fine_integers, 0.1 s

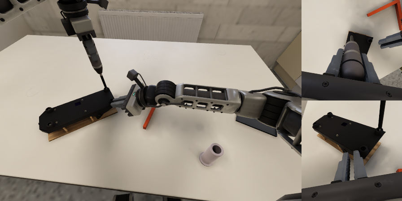R 439 92 98, 30 82 -48, 94 -34 1, 9. L 546 148 241, 1 -2 -100, -91 -42 0, 35. Base. Head -6 50. Camera 117 -8 483, 64 -7 -77, -10 -99 0
43908,9216,9818,-18754,-13247,-11123,942,54642,14840,24135,26360,-16873,228,3484,0,0,0,-1043,8734

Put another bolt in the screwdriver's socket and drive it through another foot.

43906,9213,9793,-18754,-13246,-11122,971,54626,14836,24009,26372,-16869,241,2506,-10,1,-1,-1037,8734
